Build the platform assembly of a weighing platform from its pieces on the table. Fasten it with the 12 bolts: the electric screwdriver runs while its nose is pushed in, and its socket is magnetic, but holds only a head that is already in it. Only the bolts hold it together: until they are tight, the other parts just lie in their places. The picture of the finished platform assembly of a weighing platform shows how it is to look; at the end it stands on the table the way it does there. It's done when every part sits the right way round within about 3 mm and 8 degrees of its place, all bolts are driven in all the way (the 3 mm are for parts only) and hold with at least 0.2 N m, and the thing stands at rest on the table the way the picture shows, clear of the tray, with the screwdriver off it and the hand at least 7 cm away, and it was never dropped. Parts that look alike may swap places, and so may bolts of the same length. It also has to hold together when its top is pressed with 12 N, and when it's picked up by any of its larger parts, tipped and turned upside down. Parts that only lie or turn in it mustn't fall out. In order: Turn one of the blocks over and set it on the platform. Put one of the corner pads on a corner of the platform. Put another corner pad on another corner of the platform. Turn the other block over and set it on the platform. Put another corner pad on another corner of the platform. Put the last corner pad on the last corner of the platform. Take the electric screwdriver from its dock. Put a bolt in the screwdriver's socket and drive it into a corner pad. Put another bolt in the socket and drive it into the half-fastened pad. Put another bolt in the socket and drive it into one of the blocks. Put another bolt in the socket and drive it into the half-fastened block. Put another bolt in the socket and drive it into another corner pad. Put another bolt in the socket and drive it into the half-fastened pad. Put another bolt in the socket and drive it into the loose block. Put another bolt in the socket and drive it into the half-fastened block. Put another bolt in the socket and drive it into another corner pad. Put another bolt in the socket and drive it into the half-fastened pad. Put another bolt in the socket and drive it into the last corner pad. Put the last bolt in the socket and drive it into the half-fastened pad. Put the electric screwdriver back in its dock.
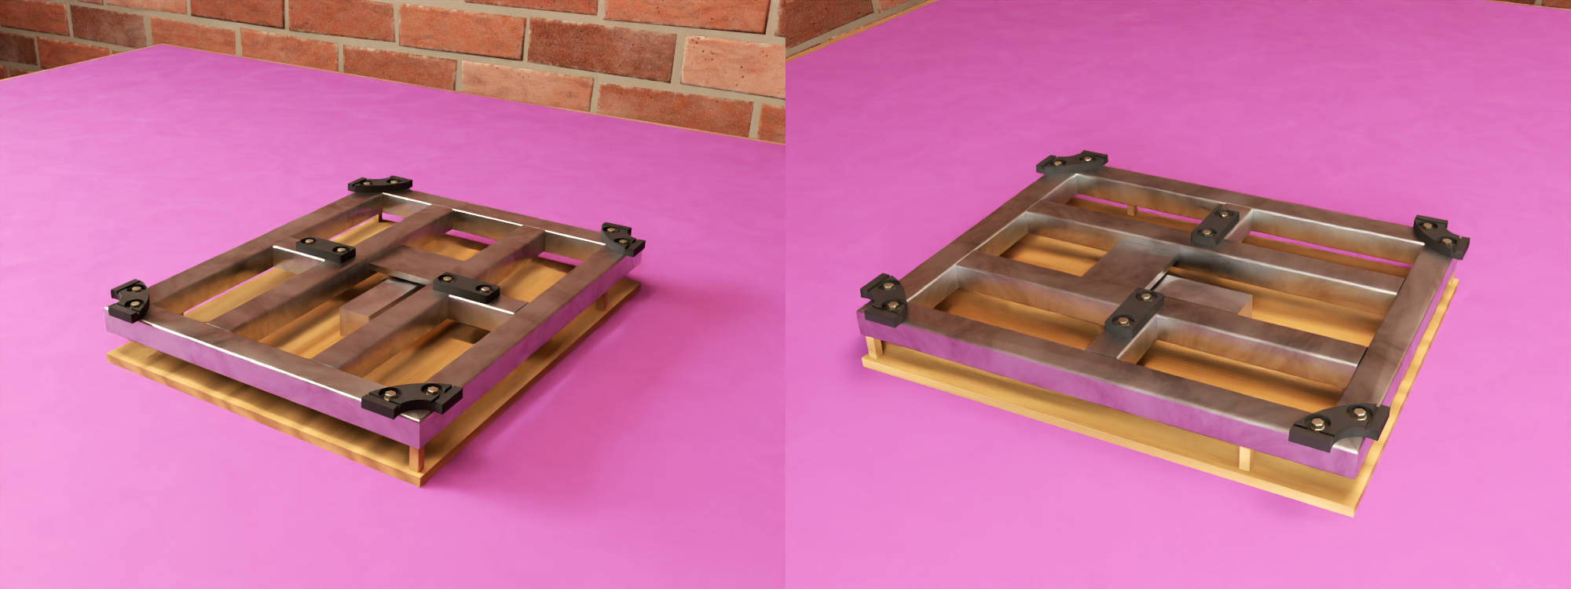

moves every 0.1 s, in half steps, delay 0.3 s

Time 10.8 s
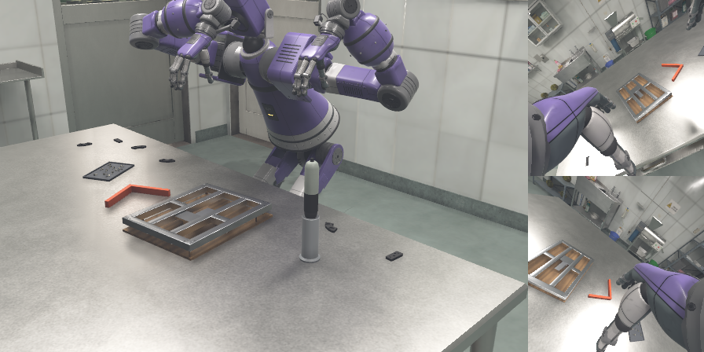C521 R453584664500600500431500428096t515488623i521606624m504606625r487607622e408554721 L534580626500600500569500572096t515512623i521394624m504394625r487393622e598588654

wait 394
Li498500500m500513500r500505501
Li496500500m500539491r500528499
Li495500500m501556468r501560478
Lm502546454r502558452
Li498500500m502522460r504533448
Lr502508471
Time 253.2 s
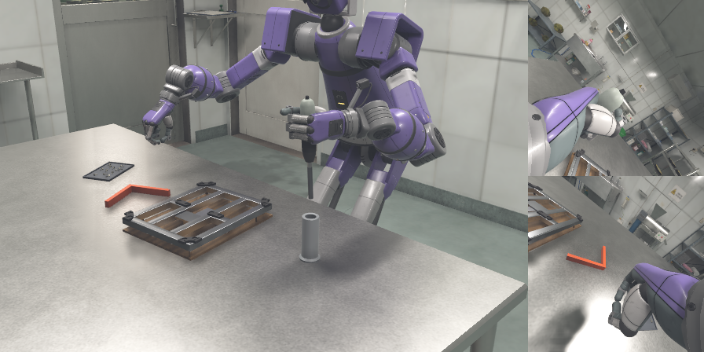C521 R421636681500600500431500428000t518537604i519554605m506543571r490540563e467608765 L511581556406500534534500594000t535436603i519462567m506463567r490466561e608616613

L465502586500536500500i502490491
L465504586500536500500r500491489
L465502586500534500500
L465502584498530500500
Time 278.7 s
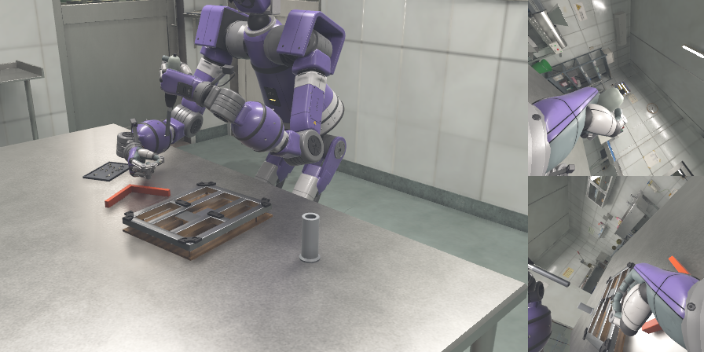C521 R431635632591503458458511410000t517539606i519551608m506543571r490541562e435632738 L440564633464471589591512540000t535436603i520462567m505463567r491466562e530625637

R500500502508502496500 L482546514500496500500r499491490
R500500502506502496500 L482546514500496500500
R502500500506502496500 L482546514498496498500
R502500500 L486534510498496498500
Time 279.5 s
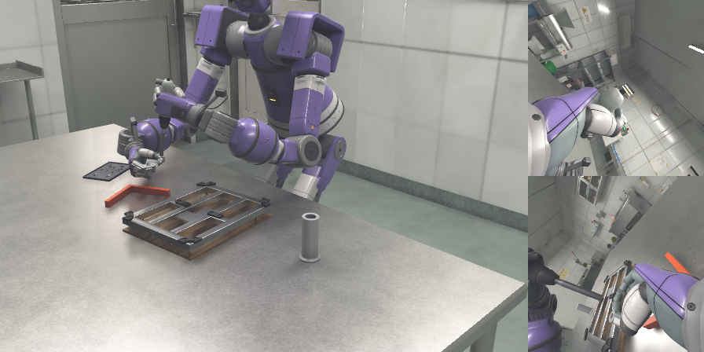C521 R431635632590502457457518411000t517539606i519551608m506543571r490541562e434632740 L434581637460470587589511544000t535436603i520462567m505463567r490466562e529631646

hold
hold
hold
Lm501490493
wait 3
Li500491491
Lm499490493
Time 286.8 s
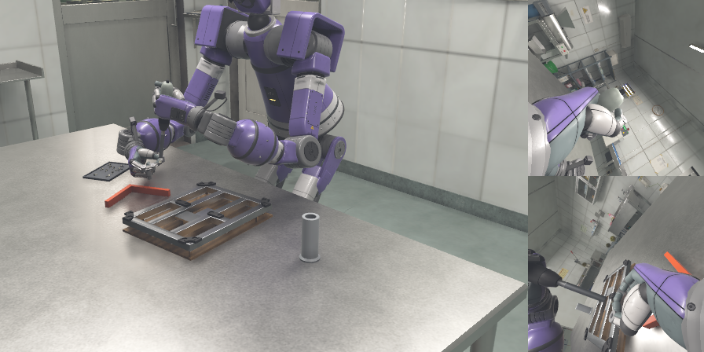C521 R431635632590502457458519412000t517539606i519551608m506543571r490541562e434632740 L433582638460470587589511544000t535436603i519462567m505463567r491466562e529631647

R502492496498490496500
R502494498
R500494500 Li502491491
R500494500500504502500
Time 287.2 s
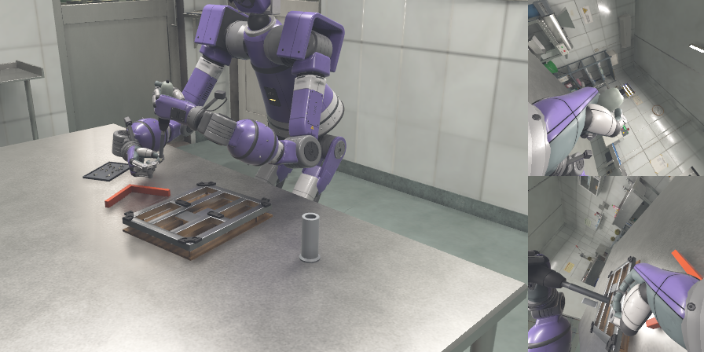C521 R431633632594498466467520408000t517539606i519551608m506543571r490541562e432630736 L433582638460470587589511544000t535436603i519462567m505463567r490466562e529631647

R500498500500508502500
R502498502498510502500
R502496502496514502500
R502498502496518502500
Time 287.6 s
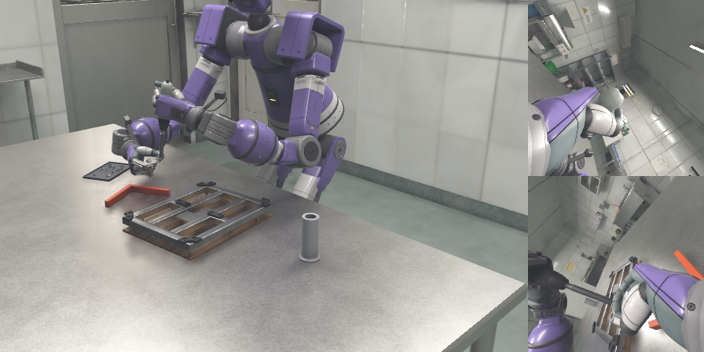C521 R432632631594499465466520408000t517539606i519551608m506543571r490541562e432630735 L433582638460470587589511544000t535436603i520462567m506463567r491466562e529631647

R500498502496520504500
R500500502498518504500
R500500502498512502500
R500504500
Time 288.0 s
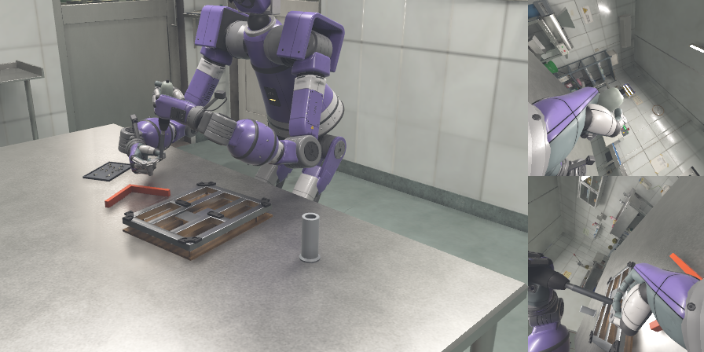C521 R432632631589499454455517412000t517539606i519552608m506543571r490541562e435633740 L433582638460471587589511544000t535436603i520462567m506463567r491466562e529631647

R500506500
R498506502
hold
hold
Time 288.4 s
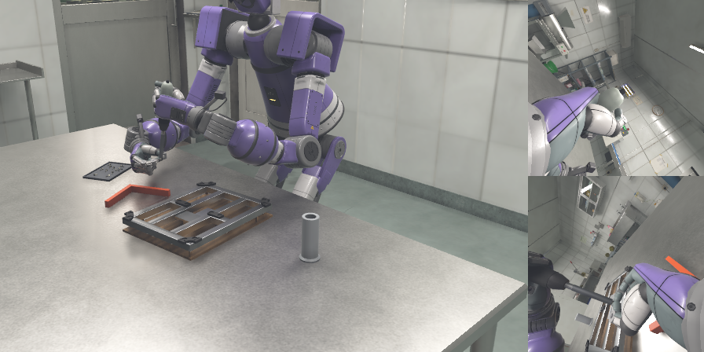C521 R431632631585500448449515416000t517539606i519552608m506543571r490541562e438634743 L433582638460470587589511544000t535436603i520462567m506463567r491466562e529631647

Li501491491
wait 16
Ri500499500
hold
hold
Rt500502499 Li500491490
Ri500498499
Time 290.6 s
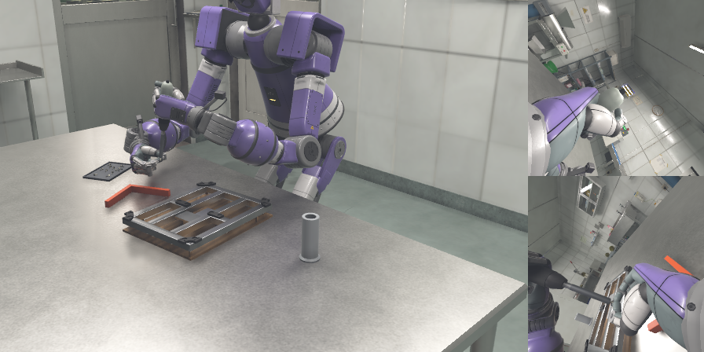C521 R431633631586500448449515416000t517539606i519552608m506543571r490541562e438634743 L433582638460470587589511544000t535436603i520462567m506463567r491466562e529631647

hold
hold
Li501491491
hold
hold
hold
hold
Li502491491
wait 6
Lm499490492
hold
hold
hold
hold
hold
Lm500490493
Li501491491
hold
hold
hold
hold
Lm500490493
hold
hold
hold
hold
Lm501490492
Rt500501500
R500502500
Ri500499500
Rt500500499i500501500
Rt500499499
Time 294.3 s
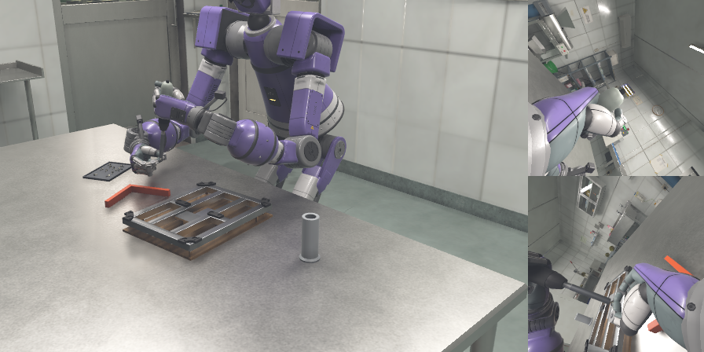C521 R431633631586500448449515415000t517539606i519552608m506543571r490541562e438634743 L433582638460470587589511544000t535436603i520462567m506463566r491466562e529631647

Rt500498500i500502500 Lm499490493
Rt500495500i499507500m500500501r500500501
Rt500496501i499507500m500500502r500499502
Rt500498501m500500502r500499503
Rm500500502
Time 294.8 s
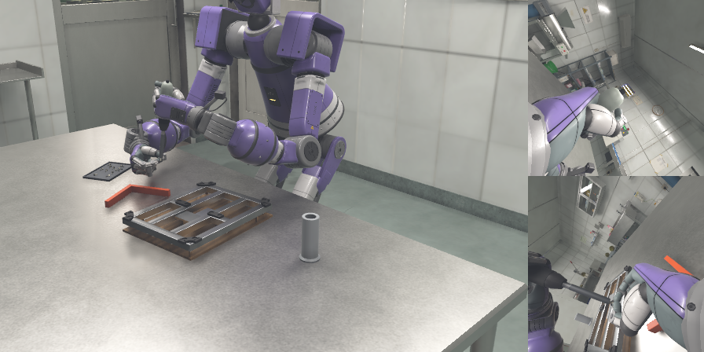C521 R431633631586500448449515416000t517538605i519552608m506543571r490541562e438634743 L433582638460470587589511544000t535436603i520462567m506463566r491466562e529631647

R490500506 L508496498
R474500516500500502500m500500501 L520490494
R458502527504500510500 L526492496
R448504535510498522500 L528500502498500498500
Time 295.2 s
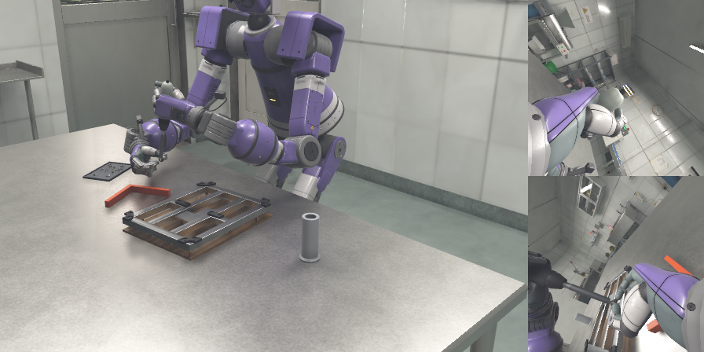C521 R431633631586500448449515416002t517534607i518559608m506543572r490540565e438634743 L433582638460470587589511544000t535436603i520462567m505463567r491466562e529631647

R441504541515494538500 L530506508496498496500
R437506545521490550500 L530510510494498496500
R435508545523488558500 L530512512492496494500
R437512543523484560500 L528516514492496492500
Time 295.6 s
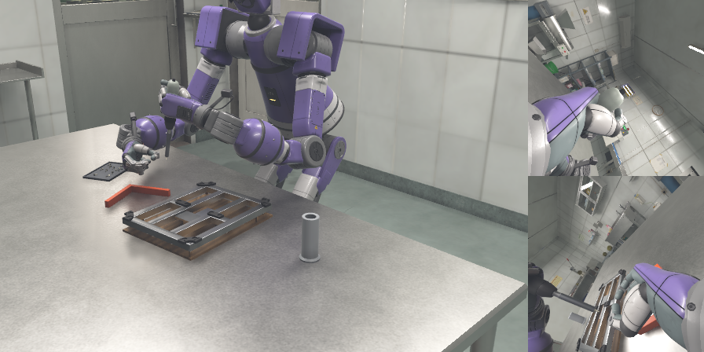C521 R423634637585509449448514416002t517535607i518559608m506543574r490540566e433632746 L438581637460471587589510545000t535436603i520462567m505463567r491466562e533632646

R437514543519480560500 L526518514490496492500
R437514545517474560500 L524520514490496490500
R439514545515470558500 L520518512490496490500
R439516545511464556500 L518520510488496490500
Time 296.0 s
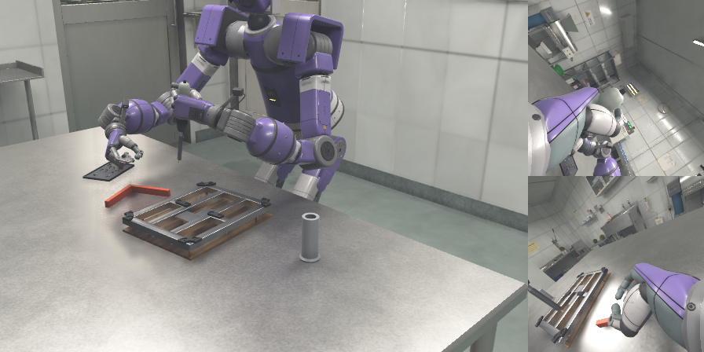C521 R409638647577550461451507413002t517535607i518559608m506543574r490540566e419623752 L445584639456477587588508547000t535436603i520462567m505463567r491466562e542633648

R439520543507456552500 L516520508490496490500
R441522543503450546500 L512522508492496490500
R447526539498444536500 L508520506492496492500
R454528535496440526500 L506520504492496494500
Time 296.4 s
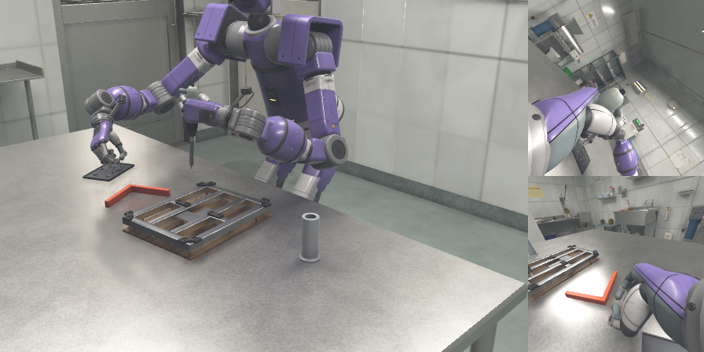C521 R395642657554582482470499404002t517535607i518559608m506543574r490540566e410614753 L449589642452486587587506549000t535436603i520462567m505463567r491466562e549632649

R464528524496448516500 L504520502494498496500
R472530518496460510500 L504520502
R482530512498474506500 L502522502498500498500m501490493
R494528506 L500522500
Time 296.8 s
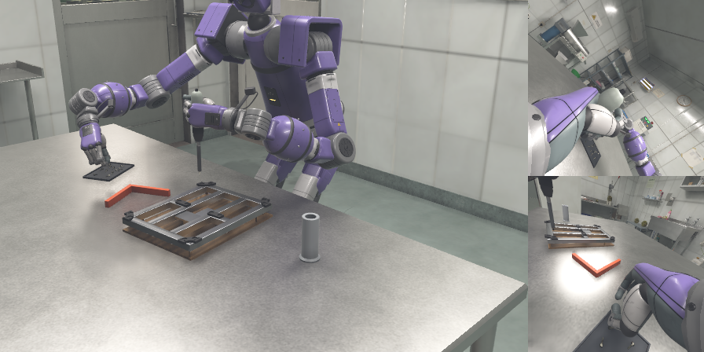C521 R383648666534594498506496400002t517535607i518559608m506543574r490540566e405608749 L451593643449493585586504552000t535436603i520462567m505463567r491466562e555632650

R498518502 L500516500
hold
R500500500500500500500
Lm499490493
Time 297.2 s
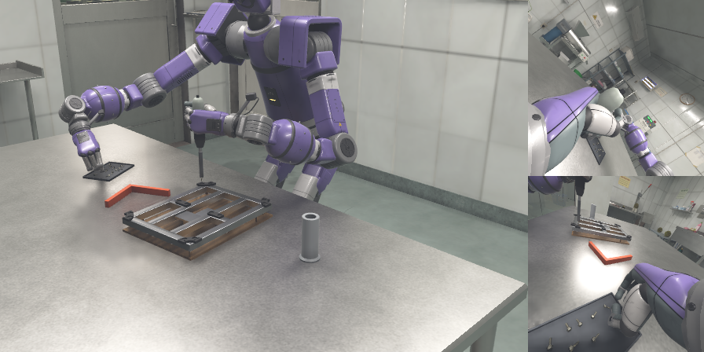C521 R378655670528596504532494405002t517535607i518559608m506543574r490540566e404606742 L451599643448495585585503552000t535436603i520462567m506463567r491466562e556632652

hold
hold
hold
hold
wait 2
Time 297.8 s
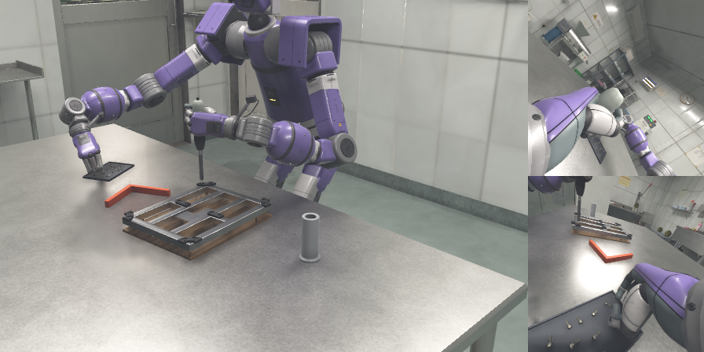C521 R378656670528596504531495405002t517535607i518559608m506543574r490540566e405606742 L451600643448495585585503552000t535436603i520462567m505463567r491466562e556633652

hold
Li500491491
Lm500490492
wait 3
Li501491490
hold
hold
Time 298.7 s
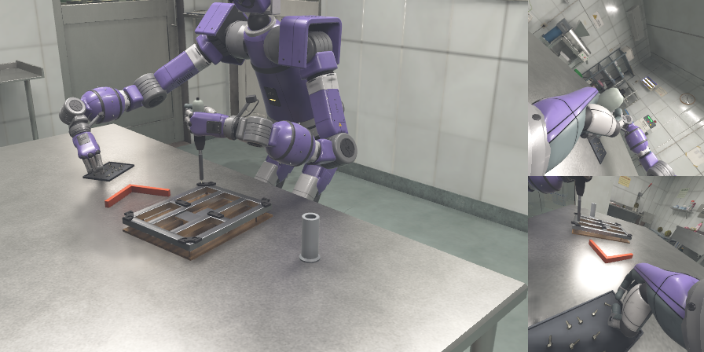C521 R378656670528596504531495405002t517535607i518559608m506543574r490540566e405606742 L451600643448495585585503552000t535436603i519462567m505463567r490466562e556633652

Li502491491
hold
hold
Lr500491490
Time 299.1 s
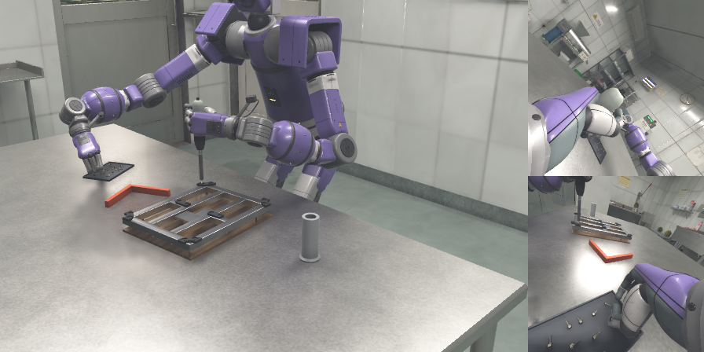C521 R378656670528596504531495405002t517535607i518559608m506543574r490540566e405606742 L451600643448495585585503552000t535436603i519462567m505463566r490466562e556633652

hold
Lm500490493
hold
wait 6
Lr499491490
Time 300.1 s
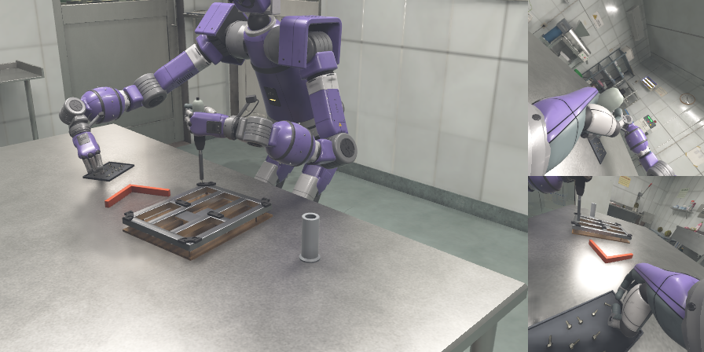C521 R378656670528596504531495405002t517535607i518559608m506543574r490540566e405606742 L451600643448495585585503552000t535436603i520462567m506463567r491466562e556633652

hold
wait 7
Li501491491
hold
hold
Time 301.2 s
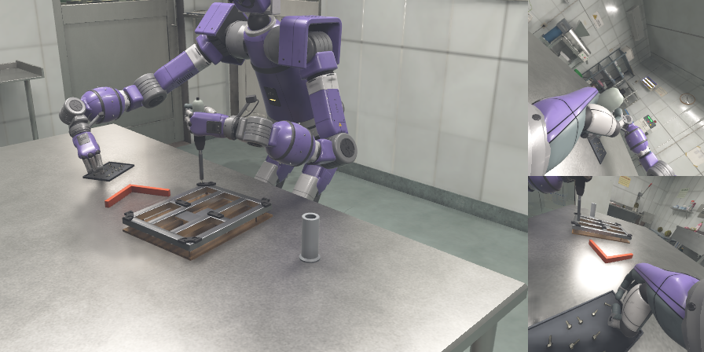C521 R378656670528596504531495405002t517535607i518559608m506543574r490540566e405606742 L451600643448495585585503552000t535436603i520462567m506463567r491466562e556633652

Lr499492490
hold
hold
hold
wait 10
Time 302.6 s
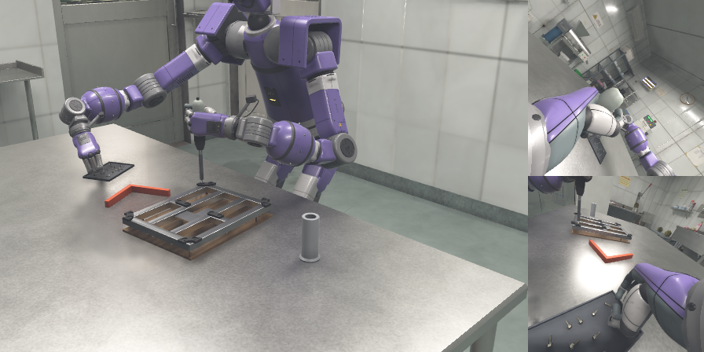C521 R378656670528596504531495405002t517535607i518559608m506543574r490540566e405606742 L451600643448495585585503552000t535436603i520462567m506463567r490466562e556633652

hold
R504502502
R512508504 L500502500
R516514506 L502506500
R510514504 L502506500
R504514502 L500504500
R500512500 L500504500
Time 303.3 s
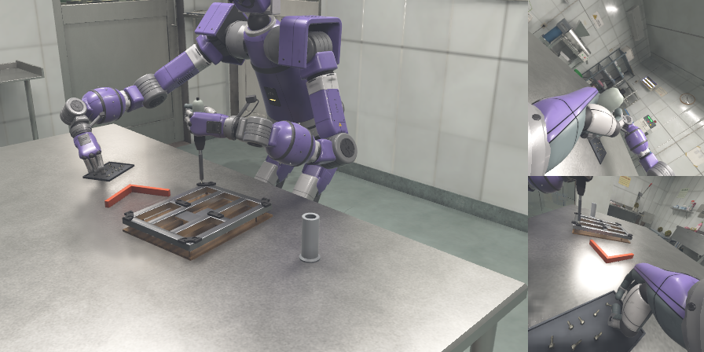C521 R379656670528596504531495405002t517535607i518559608m506543574r490540566e405607743 L451600643448495585585503552000t535436603i520462567m506463567r490466562e556633652

R500510500
hold
L500500500
Rt500503500i501496499
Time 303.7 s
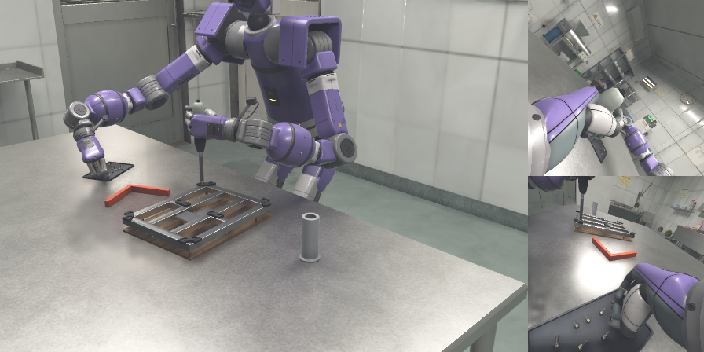C521 R380660671528596504531495405002t517535607i518559608m506543574r490540566e406609744 L452601643448495585585503552000t535436603i520462567m506463567r490466562e556633653

Ri501495500
R500504500t500504500i501495500
Ri500495500
hold
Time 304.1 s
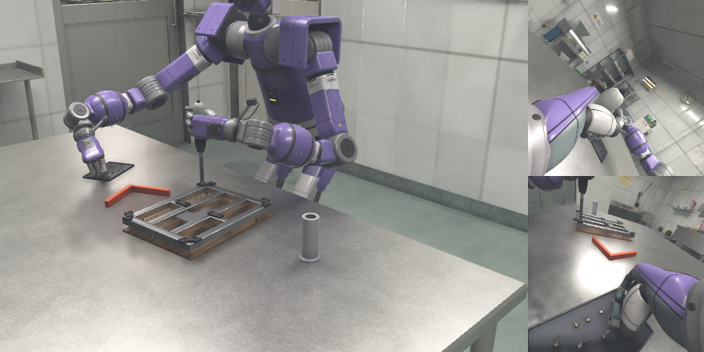C521 R380660671528596504531495405000t518536606i519557608m506543574r490540566e406609744 L452602643448495585585503552000t535436603i520462567m506463567r490466562e556633653

Rt499501501i500497500
R500498500t499498500i500499499
Rt499499500m500500499r500500499 Lr499491490
R500504500t500501500i501497499m500501498r500500498
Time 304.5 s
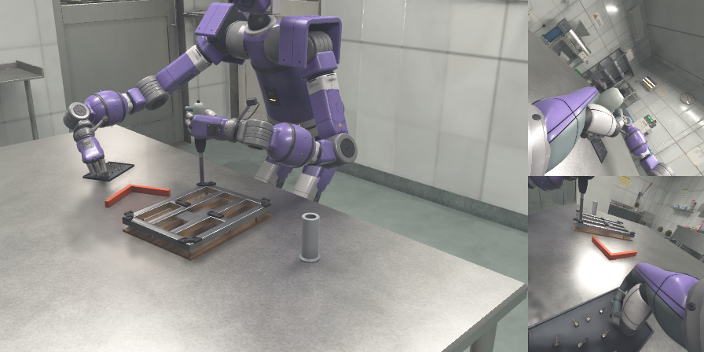C521 R380660671528596504531495405000t518539606i519553608m506543574r490540566e406609744 L452602643448495585585503552000t535436603i520462567m506463567r490466562e556633653

hold
Rt500501500m500500498r500501498 Li501491490
hold
Ri500499499
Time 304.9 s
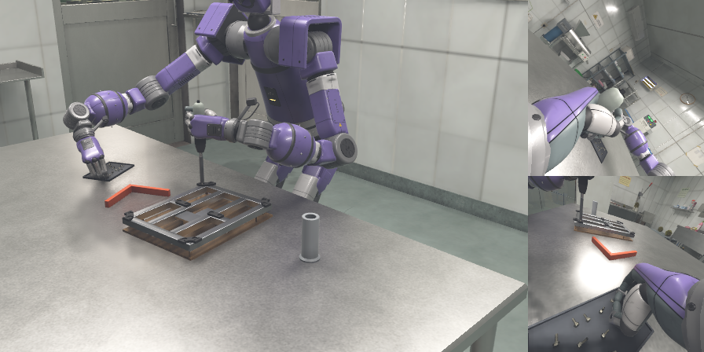C521 R380660671528596504531495405000t518538606i519552608m507544572r490540564e406609744 L452602643448495585585503552000t535436603i520462567m505463567r490466562e556633653

R502504500
R502502500 L500500500
R502490500 L500504500
R502472498500502500500 L500508502
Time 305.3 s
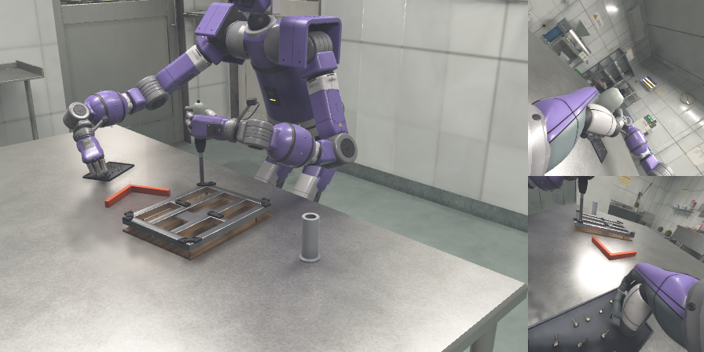C521 R380660671528596504531495405000t518538606i520551608m507543571r490541563e406609744 L452602643448495585585503552000t535436603i520462567m505463567r490466562e556633653

R508450492502506494500 L498512504
R518438484508510484500 L498514504
R534440470512518470500 L498514502
R551450455513526460500e500496478 L498512500502500498500
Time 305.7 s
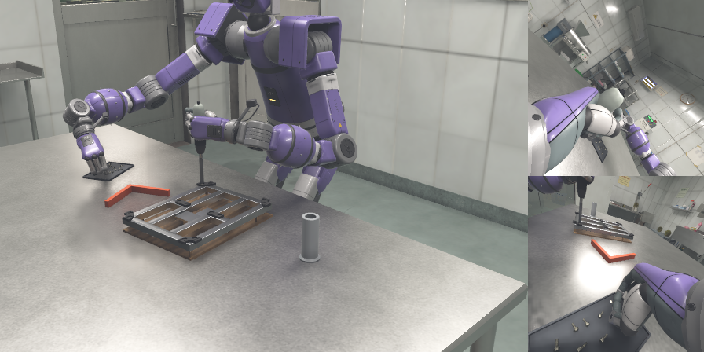C521 R381656670528596504530495405000t517538606i520551608m507543571r490541563e406608745 L452603643448495585585504552000t535436603i520462567m505463567r490466562e556633654

R561466447513530454500
R567478445511530450500
R571488445509532448500 L500508500i501491491
R573492443505532448500
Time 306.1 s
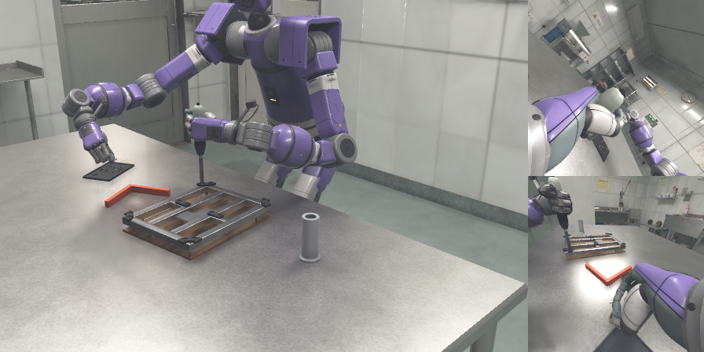C521 R388644664547588506517497402000t517538606i520551608m507543571r490541563e405607742 L451604644448497585585504552000t535436603i520462567m506463567r490466562e556633654

R571494445501532450500 Lr500491490
R571494447501532448500
R571494449497532446500
R567496453493532448500
